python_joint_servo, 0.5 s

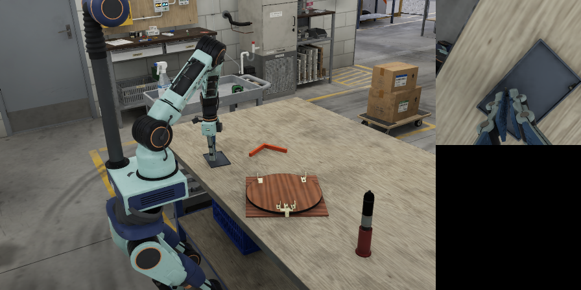R joints -12 47 37 109 -45 39 -62, 384 309 795, 0 0 -100, 66 75 0, 6. Torso joints 331. Base. Camera -314 -1274 1635, 38 83 -41, 90 -44 -6
arm.servo_j([-0.209, 0.825, 0.651, 1.898, -0.777, 0.688, -1.084])
arm.gripper.move(0.006)
torso.move(0.331)
base.move(0.000, 0.000, 0.000)

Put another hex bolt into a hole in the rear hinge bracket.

arm.servo_j([-0.136, 0.683, 0.607, 1.954, -0.596, 0.687, -0.808])
arm.gripper.move(0.007)
